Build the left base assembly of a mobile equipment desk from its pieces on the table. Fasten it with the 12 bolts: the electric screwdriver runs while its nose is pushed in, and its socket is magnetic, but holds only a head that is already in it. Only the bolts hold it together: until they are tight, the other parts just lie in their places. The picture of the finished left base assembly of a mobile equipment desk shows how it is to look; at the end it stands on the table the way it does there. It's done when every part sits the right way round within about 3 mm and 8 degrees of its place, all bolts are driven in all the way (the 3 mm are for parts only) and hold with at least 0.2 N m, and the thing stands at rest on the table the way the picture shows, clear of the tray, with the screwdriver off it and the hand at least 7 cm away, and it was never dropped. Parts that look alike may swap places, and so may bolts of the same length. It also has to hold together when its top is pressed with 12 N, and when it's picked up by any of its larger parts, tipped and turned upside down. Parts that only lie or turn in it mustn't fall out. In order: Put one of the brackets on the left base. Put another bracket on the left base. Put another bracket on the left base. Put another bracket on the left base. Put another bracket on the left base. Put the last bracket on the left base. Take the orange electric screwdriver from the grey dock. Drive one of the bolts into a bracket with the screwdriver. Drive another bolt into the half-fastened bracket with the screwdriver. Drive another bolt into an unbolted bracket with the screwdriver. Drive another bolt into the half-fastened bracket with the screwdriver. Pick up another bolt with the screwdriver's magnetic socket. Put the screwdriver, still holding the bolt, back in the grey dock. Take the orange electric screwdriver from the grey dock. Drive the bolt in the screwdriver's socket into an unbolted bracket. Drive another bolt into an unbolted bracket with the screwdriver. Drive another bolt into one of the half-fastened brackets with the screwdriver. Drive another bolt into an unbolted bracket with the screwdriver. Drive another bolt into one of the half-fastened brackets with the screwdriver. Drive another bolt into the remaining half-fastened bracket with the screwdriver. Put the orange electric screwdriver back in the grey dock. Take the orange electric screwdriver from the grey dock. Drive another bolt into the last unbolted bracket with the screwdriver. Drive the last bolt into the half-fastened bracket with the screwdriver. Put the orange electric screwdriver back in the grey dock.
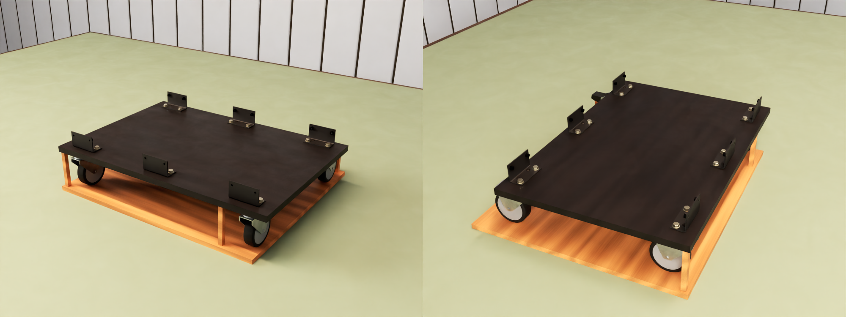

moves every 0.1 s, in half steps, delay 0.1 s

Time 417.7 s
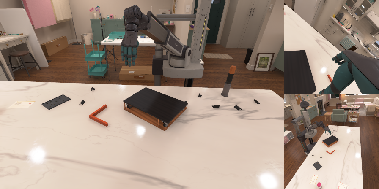C531 R490564439500600499491499400093t515490622i521603619m504605623r487605619l472601598e502525485

R500500498
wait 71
R500494500
R500486500
R500476498
R500468498
R502460498e502456500
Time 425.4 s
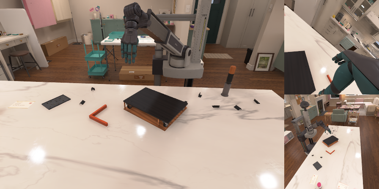C531 R490560439500600499491499400093t515490622i521603619m504605623r487605619l472601598e502523485

R502452498e502446502
R500444498e500438502
R500442498e500434502
R500434498e500428502
R500432498e502424502
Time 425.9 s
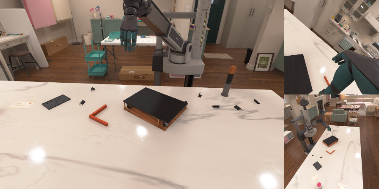C531 R490545439500600499491499400093t515490622i521603619m504605623r487605619l472601598e502509484

R500430498e503422503
R500428498e503418503
R500426498e503416503
R500428498e503416505
R500430498e503418505
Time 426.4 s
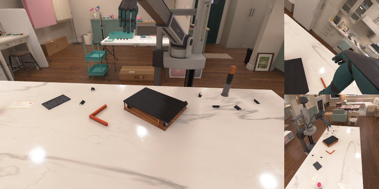C531 R490524439500600499491499400093t515490622i521603619m504605623r487605619l472601598e502490484

R500434498e503418505
R500438498e504422507
R500442498e506426507
R499448496e506430507
R499458496e506440507
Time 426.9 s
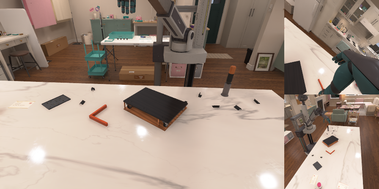C531 R490507440500600499491499400093t515490622i521603619m504605623r487605619l472601598e502472484

R500464498e506446507
R500472498e506454509
R500482498e506464507
R500492498e506474507
Re506482507
